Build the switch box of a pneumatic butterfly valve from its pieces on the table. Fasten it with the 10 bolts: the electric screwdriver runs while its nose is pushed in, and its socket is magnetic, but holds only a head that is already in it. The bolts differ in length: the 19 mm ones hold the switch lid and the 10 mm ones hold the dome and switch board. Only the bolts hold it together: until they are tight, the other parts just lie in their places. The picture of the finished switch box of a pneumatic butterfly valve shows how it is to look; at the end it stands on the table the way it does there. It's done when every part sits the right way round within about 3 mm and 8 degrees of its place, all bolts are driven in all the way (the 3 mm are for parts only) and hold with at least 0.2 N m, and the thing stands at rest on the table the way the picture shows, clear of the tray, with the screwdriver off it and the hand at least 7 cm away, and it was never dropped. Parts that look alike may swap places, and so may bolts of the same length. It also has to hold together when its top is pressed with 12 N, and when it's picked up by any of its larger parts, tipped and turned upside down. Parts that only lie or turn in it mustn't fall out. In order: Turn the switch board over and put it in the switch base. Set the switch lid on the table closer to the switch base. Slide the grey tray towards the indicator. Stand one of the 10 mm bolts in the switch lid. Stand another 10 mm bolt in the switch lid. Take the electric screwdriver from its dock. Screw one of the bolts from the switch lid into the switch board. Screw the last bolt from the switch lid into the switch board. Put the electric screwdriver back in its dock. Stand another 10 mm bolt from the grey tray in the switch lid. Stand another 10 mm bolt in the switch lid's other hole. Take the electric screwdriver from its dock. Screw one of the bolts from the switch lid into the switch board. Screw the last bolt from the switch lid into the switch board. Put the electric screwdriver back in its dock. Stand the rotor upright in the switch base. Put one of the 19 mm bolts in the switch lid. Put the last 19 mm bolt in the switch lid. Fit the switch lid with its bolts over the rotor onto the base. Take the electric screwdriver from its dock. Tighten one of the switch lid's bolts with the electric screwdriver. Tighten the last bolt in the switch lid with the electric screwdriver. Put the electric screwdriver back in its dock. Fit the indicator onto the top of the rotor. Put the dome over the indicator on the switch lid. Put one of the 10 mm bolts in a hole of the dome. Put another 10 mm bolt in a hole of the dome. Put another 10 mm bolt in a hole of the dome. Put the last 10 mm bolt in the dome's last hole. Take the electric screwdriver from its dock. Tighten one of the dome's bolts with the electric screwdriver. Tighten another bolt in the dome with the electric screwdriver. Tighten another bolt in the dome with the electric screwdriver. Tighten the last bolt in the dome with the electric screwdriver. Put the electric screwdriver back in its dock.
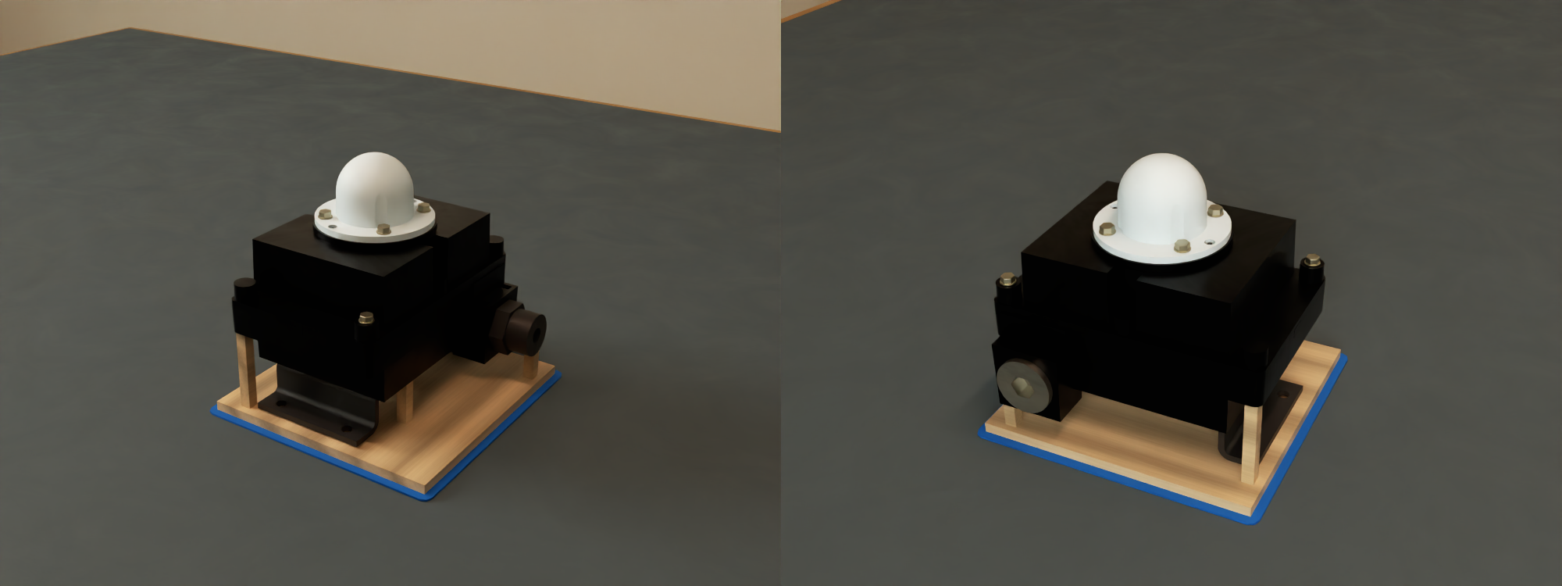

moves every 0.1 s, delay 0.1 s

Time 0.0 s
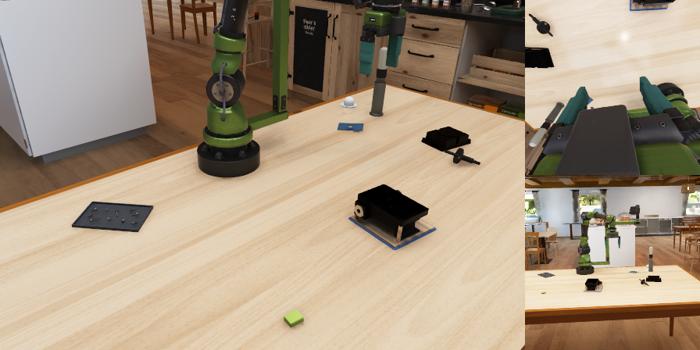C529 R568574512500600500426500432094e491510520

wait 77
R500500501
R500502505500501499500
R499506512501502499460
R499511523502503498460
R498516532503504497460
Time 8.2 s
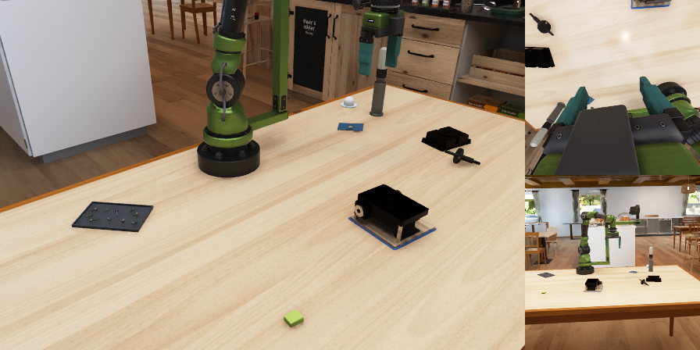C529 R568575515501600500425501433094e490510520

R498522541503505496460
R499527546504506495460
R499529548504507495470
R498530546504507495500
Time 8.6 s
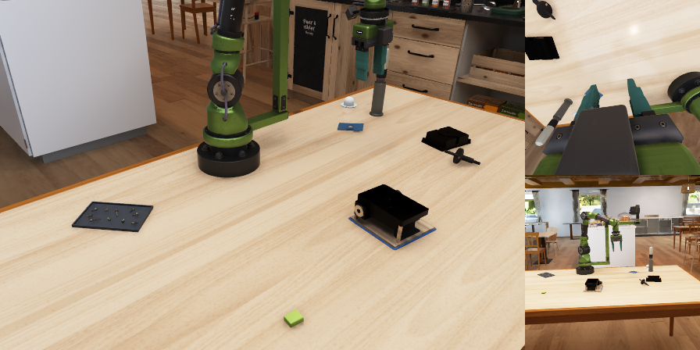C529 R567584531507600504421508439045e488510522

R497531545504506495500
R497533544504506496500
R497534542505506496500
R498534541505505496500e517504503
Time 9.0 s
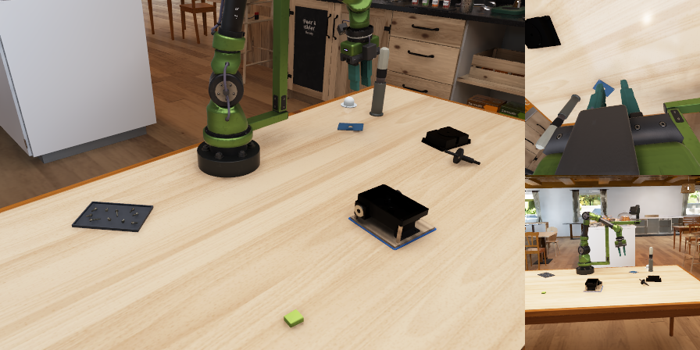C529 R566598551514599509416516448030e490510524

R499535540504505496500
R500536538504506496500e528508505
R500534535504505497500
R501530529504504497500e527510506
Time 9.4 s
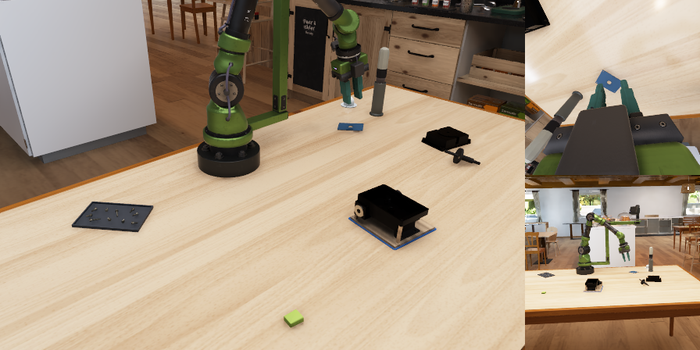C529 R565613569520597514414524456030e499513526

R500521521
R500513513501502499500e512506503
R500506506501501499500
hold
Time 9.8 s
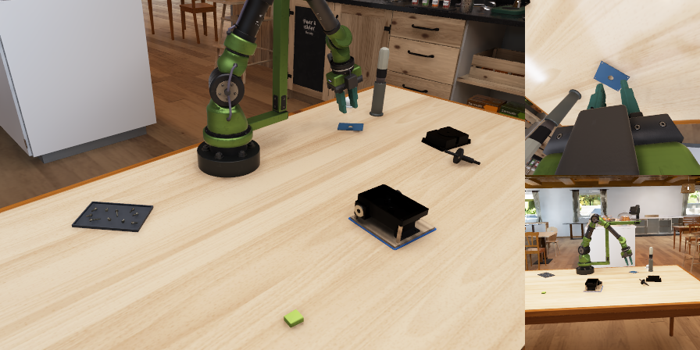C529 R565623578523596516413528460030e508516529

hold
hold
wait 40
R501500500500499500500
R501500500499497500500
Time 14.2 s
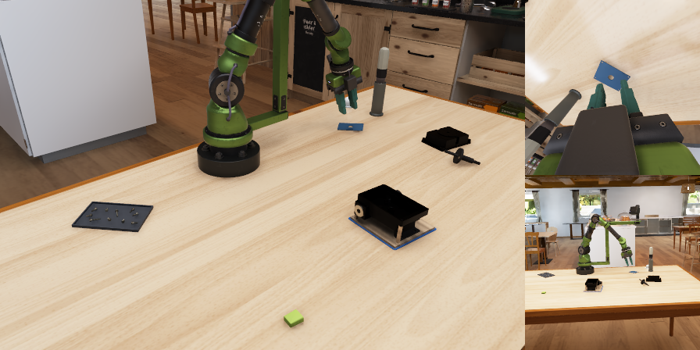C529 R565623579524596517413529460030e508517529

R501500500498493500500
R501500501497489501500
R501500501497486501500
R502500501497483501500e510504492
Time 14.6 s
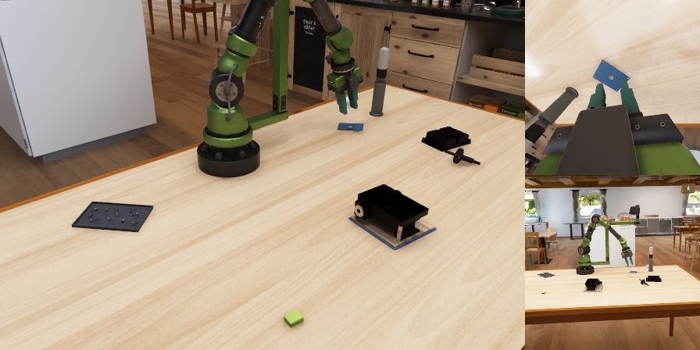C529 R565623579522596517417527451030e510517528

R502500501496481501500
R502500501496481501500
R501501501497481501500
R502501500498481500540
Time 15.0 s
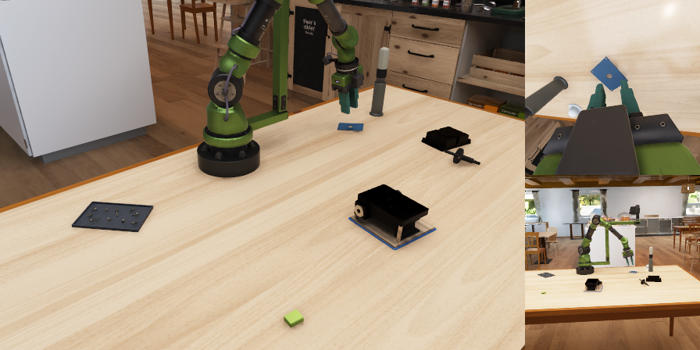C529 R566623579516597516433523430030e514519526

R502502501498482500540
R502502501498482501540
R502502501498481501540
R501501501498481501540
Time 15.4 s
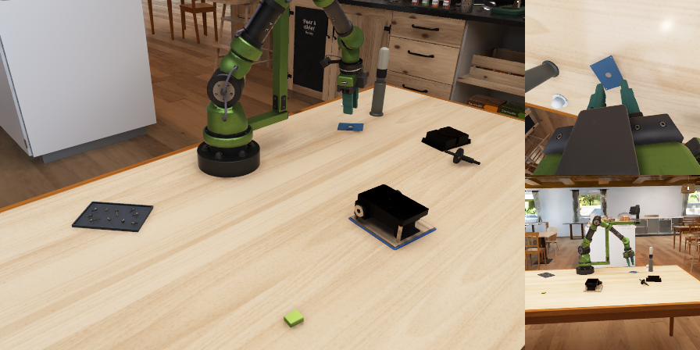C529 R567624579511598517455520413030e518522523

R501501500498481501534
R502501501499481501500
R502502501499481501500e512509492
R502501501499481501500
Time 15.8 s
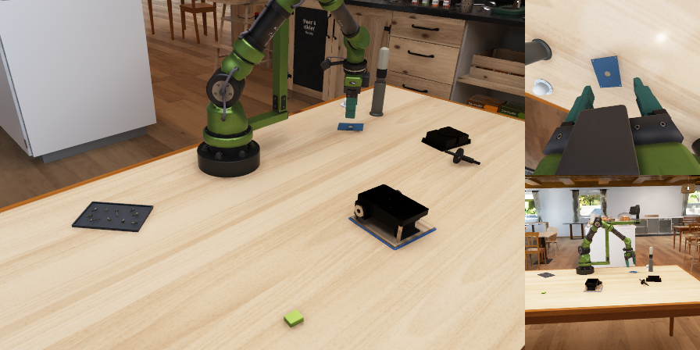C529 R567624580504599516481517403074e523524521

R502502500500481501500
R503502500500481500500
R502501501500481500500
R502501501501482501500
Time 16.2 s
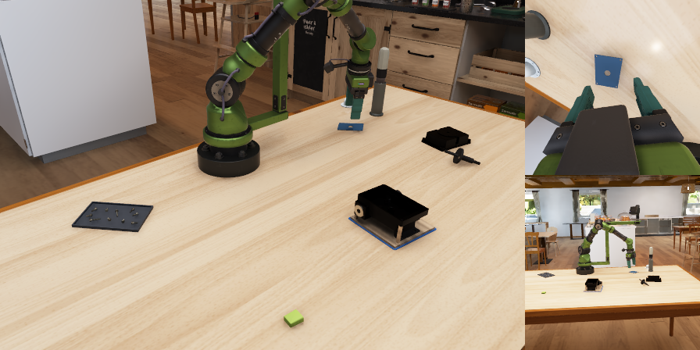C529 R568625580499599516509516402074e527528519

R502501501501482501500
R503502501501481501500
R502502501501481501500
R502501501502481501500
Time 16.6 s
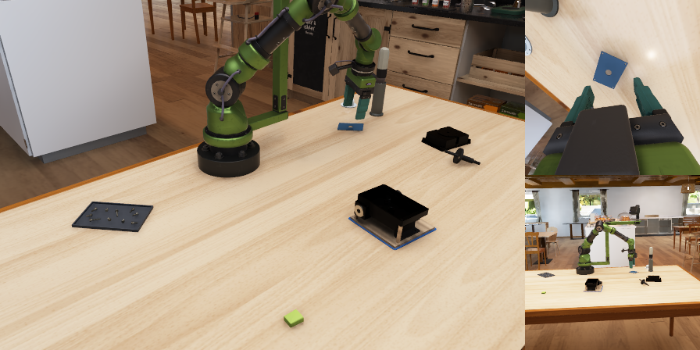C529 R569626580493598516536518408074e531532517

R501501501502481501500
R501502501502481501500
R502502501502481500500
R502502500503482501500
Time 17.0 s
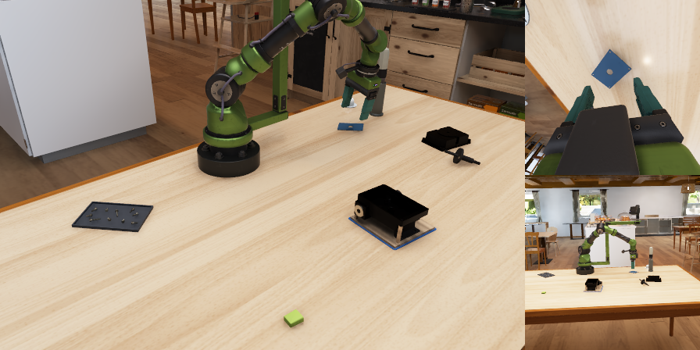C529 R570626581487598516560521423074e535536516

R501502500503482501500
R501502501503481501500
R502502502504481501500e509512497
R502502501504482501500
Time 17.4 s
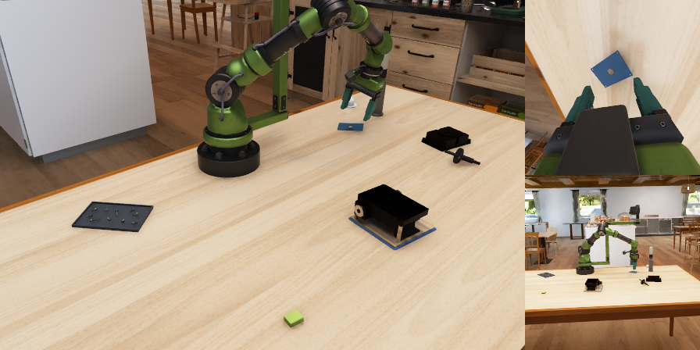C529 R571627581481597516579524443074e538540515

R502502501504482500500
R502501502504481500500
R502502501505482501500
R502502501505482501500
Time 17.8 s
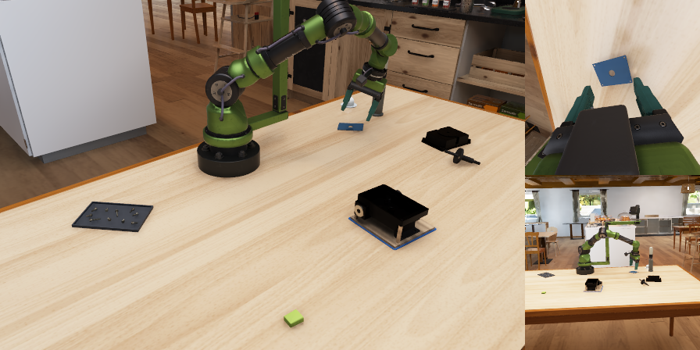C529 R571628582476596515591528469074e541545515

R502502500505482501500
R502502501505482501500
R502502501506482501500
R501502501506482501500
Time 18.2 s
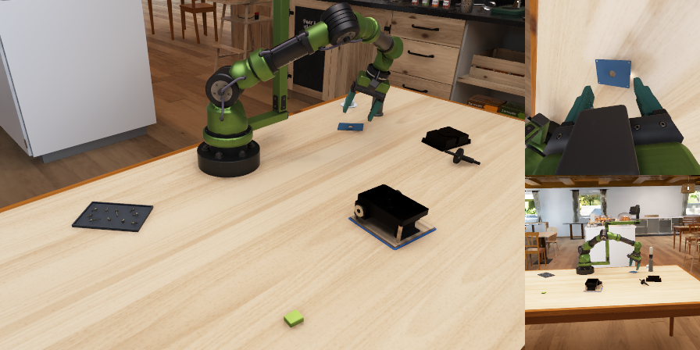C529 R572629582470594515595531496074e544549515

R502502501506482501500
R502502501507482501500
R502502500507482501500
R502502500507483501500e506512500
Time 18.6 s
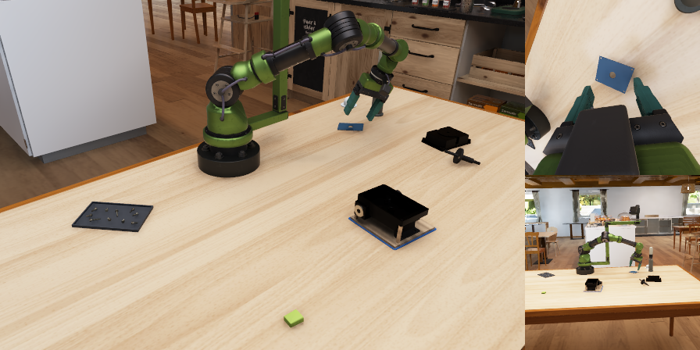C529 R573630582464592515592532525074e546553516

R502502501507483501500
R502502501508483501500
R501502501508483501500
R501503501508483500500
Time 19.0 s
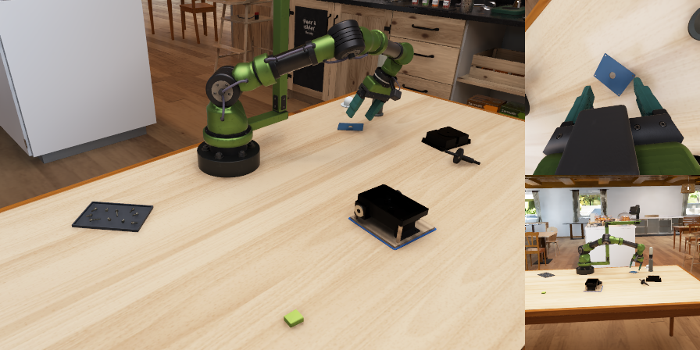C529 R574630583459590515581529551074e548558517

R502502501508483500500
R502502501509483501500
R502503501509483501500
R502503501509483501500
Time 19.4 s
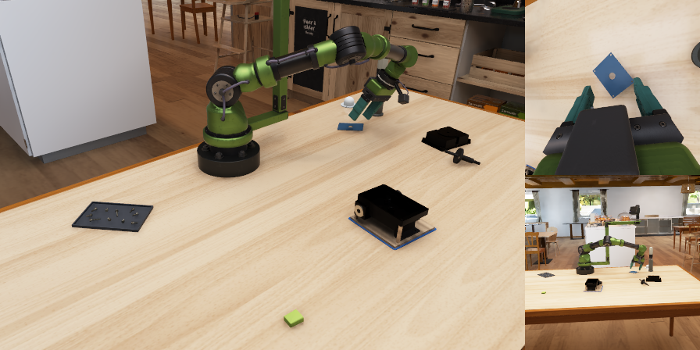C529 R575631583454587515565522573074e550562519

R502502501509484501500
R503502501509484501500
R502503501510484501500
R502504500510485501500
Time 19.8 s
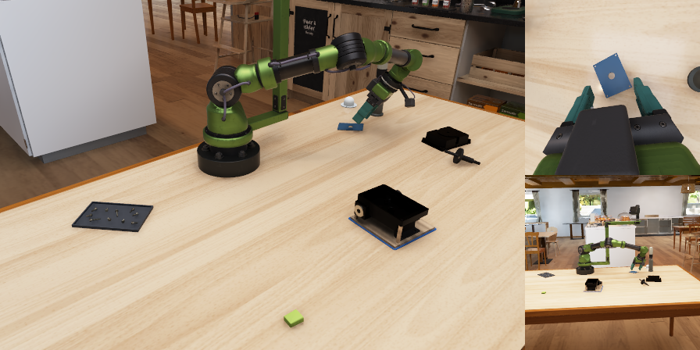C529 R576632583449585514544512589074e551566522

R502505500508487501500
R501506501506490501500
R501505501504494500500
R501504499502497500500
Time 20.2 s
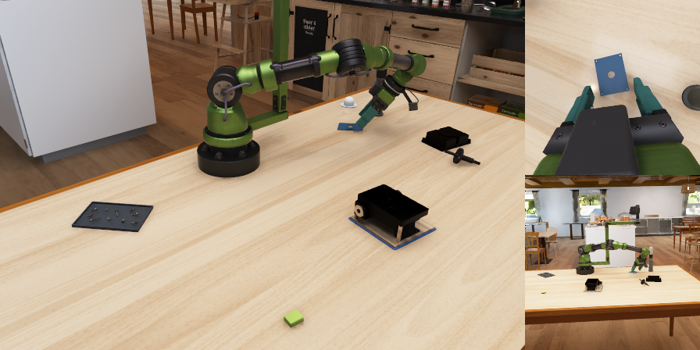C529 R576634584444582514526501597074e552570525

R501503499
hold
hold
hold
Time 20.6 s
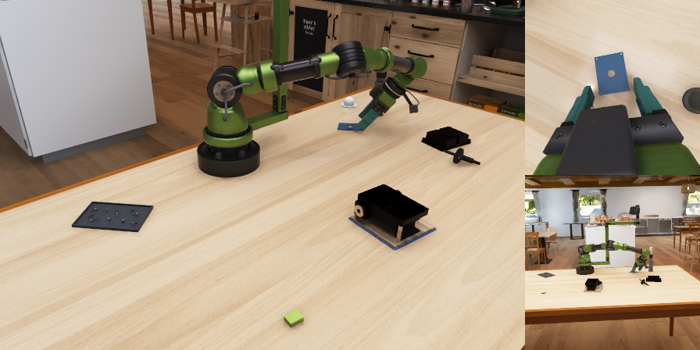C529 R576636583444582514523499597074e552571525

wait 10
R500501500
R500502500
R500504500
R500506500
R500505500
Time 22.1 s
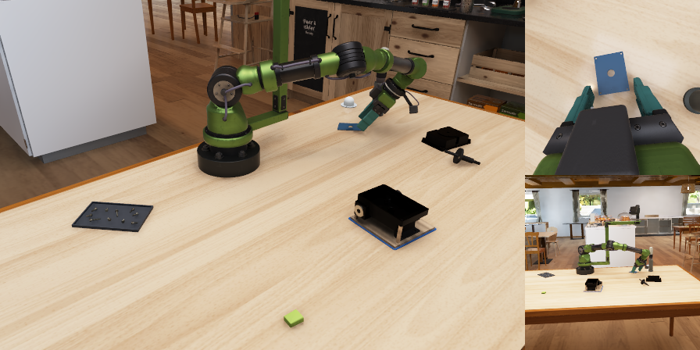C529 R577637583444582514523499597074e552571525

R500503500
R500502500
hold
R499501500
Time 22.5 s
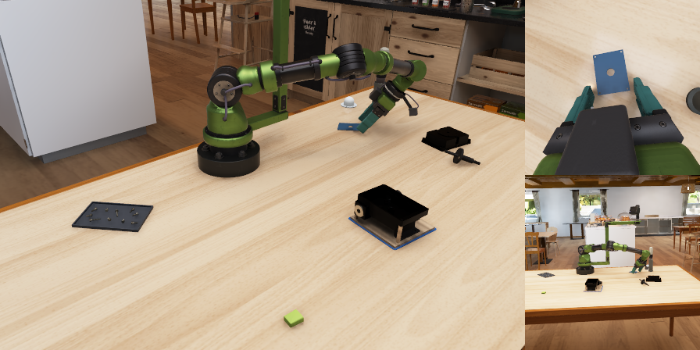C529 R577638583444582514523499597074e552572525

R499500500500500500497
R500500500
hold
hold
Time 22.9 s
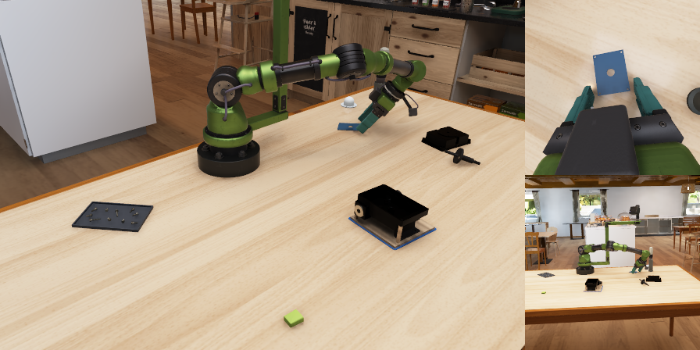C529 R576638583444582514523499597074e552572525

R500500500500500500497
R500500500500500500497
R500500500500500500497
R500500500500500500497
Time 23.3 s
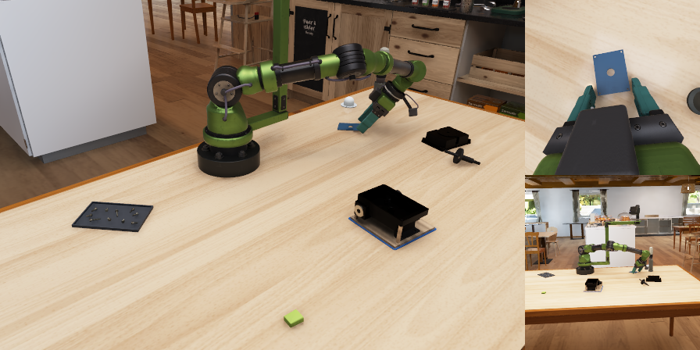C529 R576638583444582514523499597067e552572525

R500500500500500500497
R500500500500500500497
R500500500500500500497
R500500500500500500497
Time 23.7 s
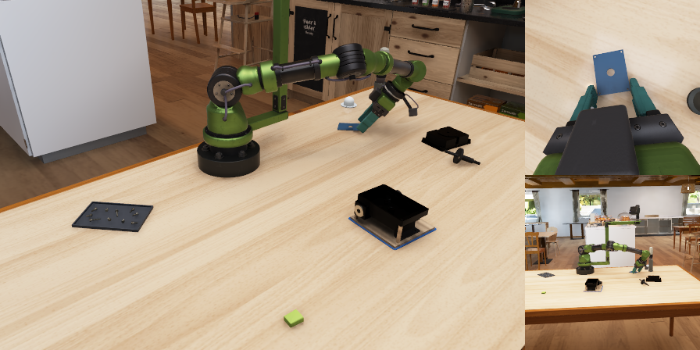C529 R576638583444582514523499597061e552572525

R500500500500500500497
R500500500500500500497
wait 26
R500499500
R500496500
R500493500
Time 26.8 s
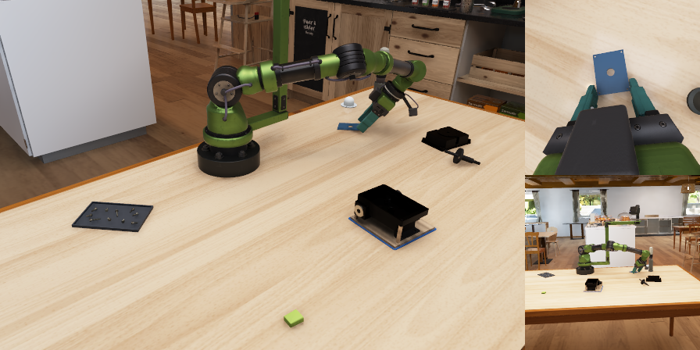C529 R576638583444582514523500597060e552572525

R500488498498500499500
R500484495496501498500e498489497
R499482491493502497500
R499483486489504496500
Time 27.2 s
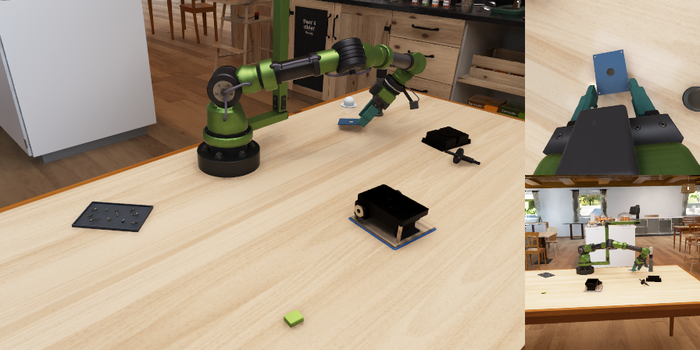C529 R576633582446583511524503597060e552569524

R497485482486505494500
R497488480485505493500
R497489479484505492500
R498490479484505492500
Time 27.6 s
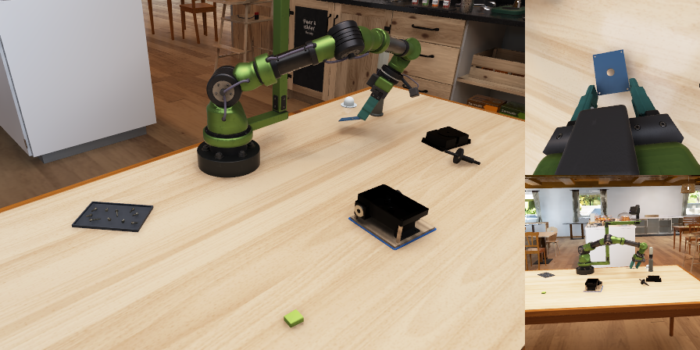C529 R575627574454589497532519593060e549559522

R498491479484506491500
R498492479484506491500
R498492479484506491500
R497492480485505491500e491484500
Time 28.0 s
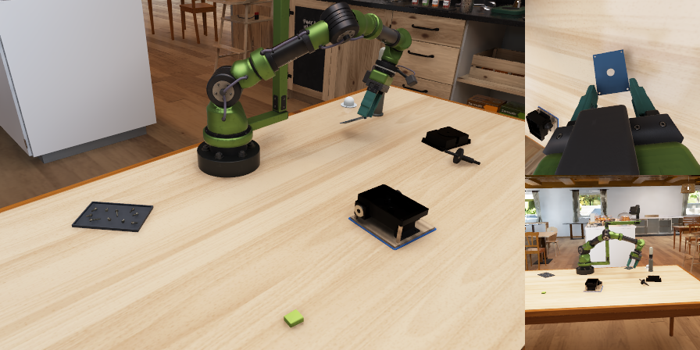C529 R575623565466592479544535583060e544549522

R498493479485505490500
R498494479485506489500
R498495479486506489500
R498496479486505489500
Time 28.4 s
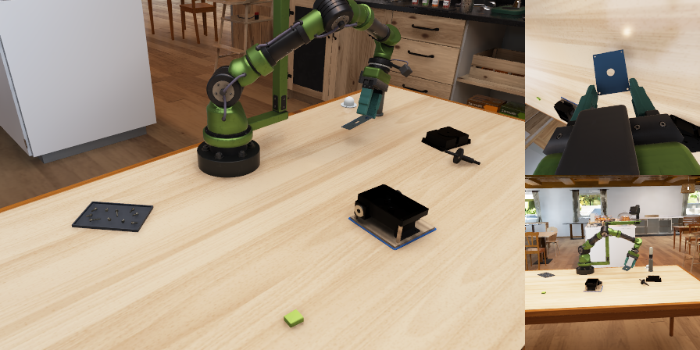C529 R574620556478590462557544570060e540542522

R498496479486505488500
R498496479486505488500
R497497479487505488500
R497498480487505487500e494493502
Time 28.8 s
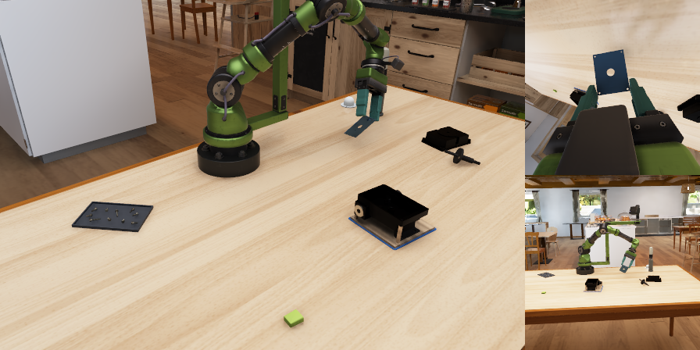C529 R573618547490583446570545556060e535537523

R497498479487505487500
R497499479487505487500
R498499479488504486500
R498500480488504486500
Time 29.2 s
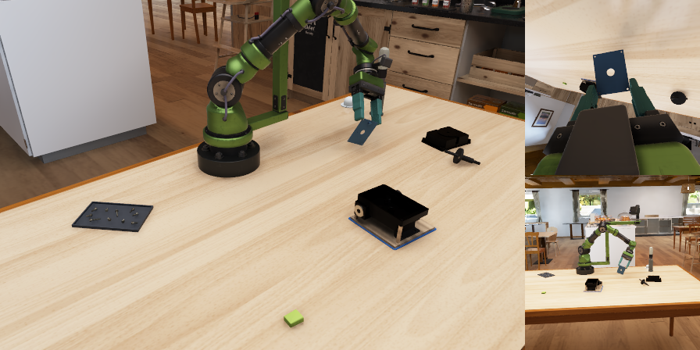C529 R572618538501573431582538542060e533534524

R498501480488504486500
R498501480488503486500
R497501479488503485500
R497502479489503485500
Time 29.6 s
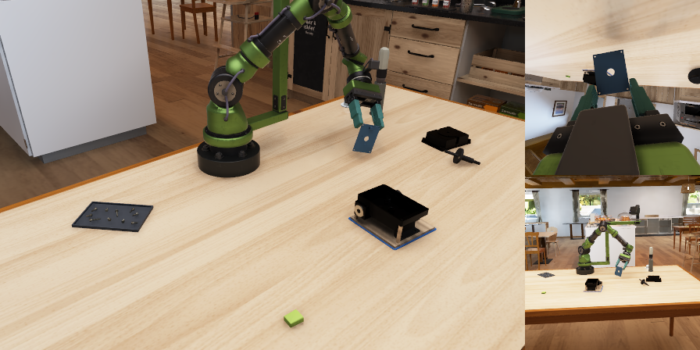C529 R571618529512558420591526532060e531533527

R497504480489502485500e506506504
R497506481489502485500
R497509484491501487500
R498510487493501490500
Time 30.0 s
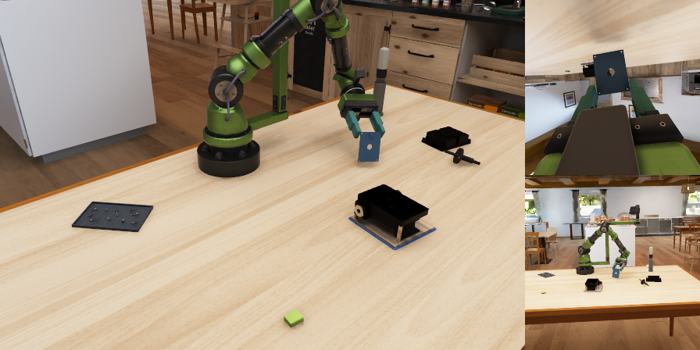C529 R570620520520541411596509526060e533535529

R498509490495501493500
R499507494497500496500
R499505498499500498500
hold
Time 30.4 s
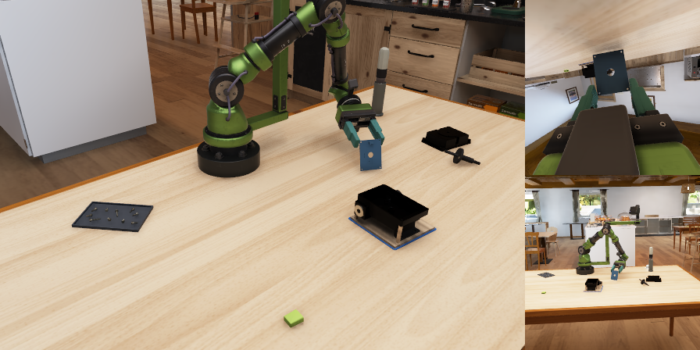C529 R569624517524533409597501526060e536539531

R500500500
hold
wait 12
R501501500502500501500
R501502500506499502500
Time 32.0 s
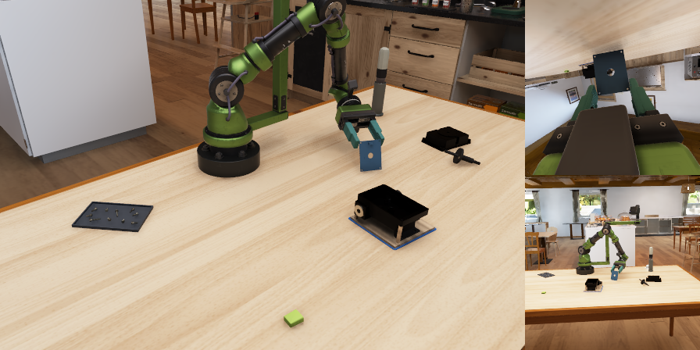C529 R569624517523534409597501525060e537539531

R500502501511499502500
R499502502515500503500
R499502503517501504500
R499502503518501505500e489488470
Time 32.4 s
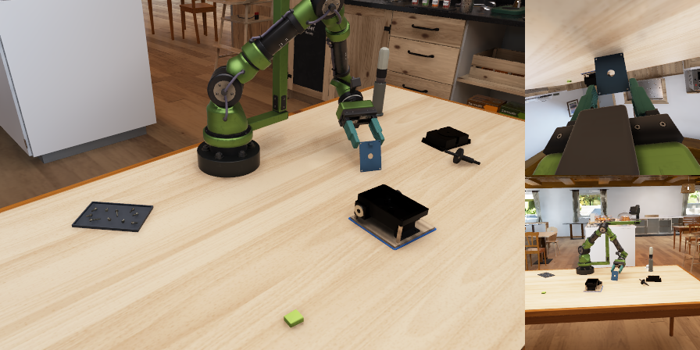C529 R569624518522550416597501526060e534535525

R499502503518500505500
R498502503518500504500
R498503504518500504500
R498504506518501505500
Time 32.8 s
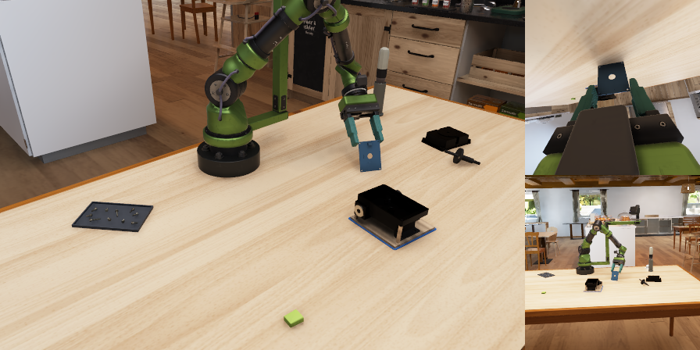C529 R569625519518572433597500526060e529530512

R498506507518501505500
R498507508518501504500e492502473
R498509510517501504500
R497512512516500504500
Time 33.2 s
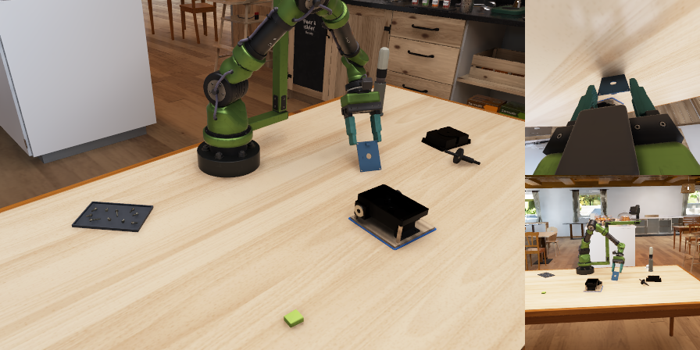C529 R568627523512588453597500525060e524529502

R497516512513500503500
R498517511509500502500
R498517509506500501500
R498516507503500501500
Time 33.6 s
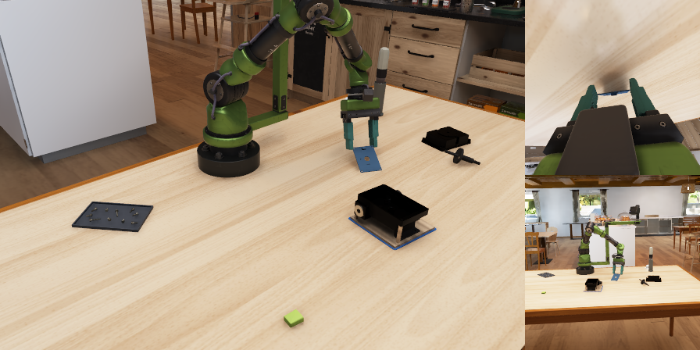C529 R567633528508595469597500525060e525532495

R498514505
R499511504
R499507502
R500505501
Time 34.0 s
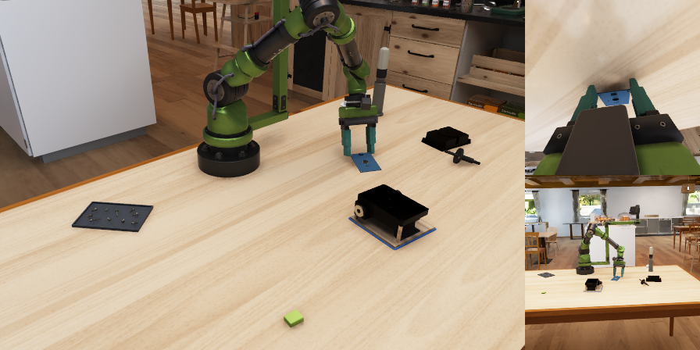C529 R566639530507595470597500525060e529536495

R500503500
R501502500500500500514
R500501500500500500510
R500500500
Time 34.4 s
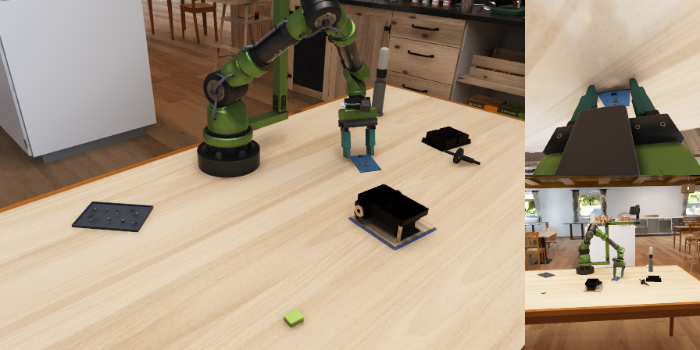C529 R566640530507595470597500525060e530537495

hold
hold
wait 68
R500499500
R500496500
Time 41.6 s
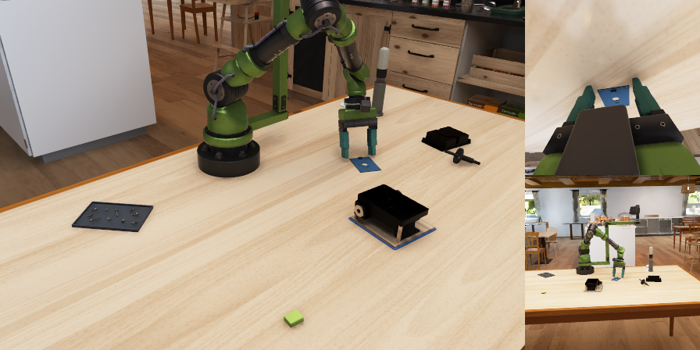C529 R566640530507595470597500525070e530537495

R500493500501500500500e496499494
R500491499504500500500
R500492497507500501497
R500493497510501502500
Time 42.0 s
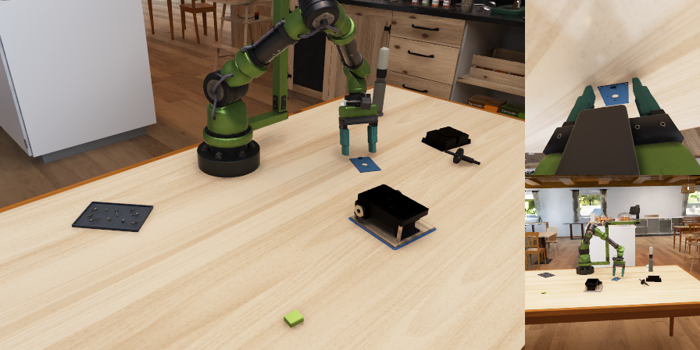C529 R566637530507596473597500525070e528536493

R501496497512501503500
R501500496514501504500
R501503496514500504497
R501505497511500503500
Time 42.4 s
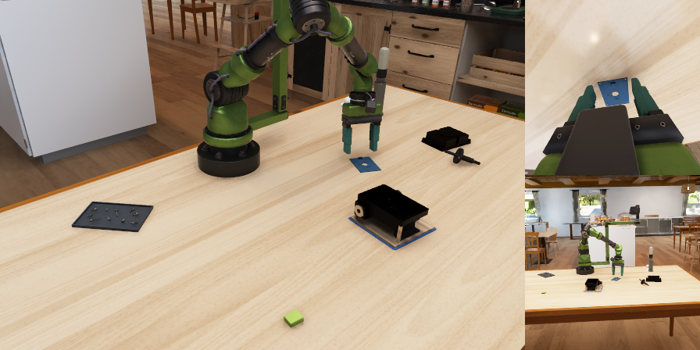C529 R566635529503599489597500524067e523537483

R501505498508501502497
R501504499
R501503500502500500497
hold
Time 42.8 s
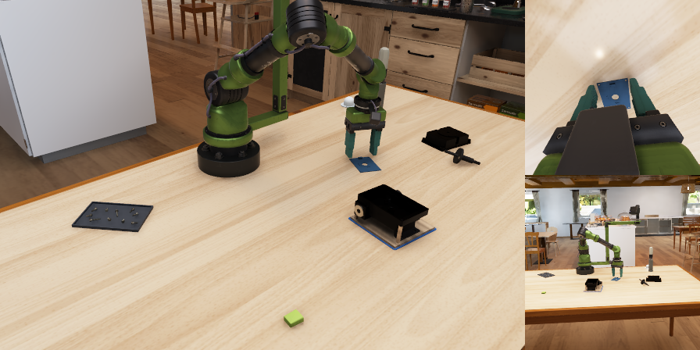C529 R567637528499600502597500523061e521541477

R500500499500500500497
hold
R500500500500500500497
hold
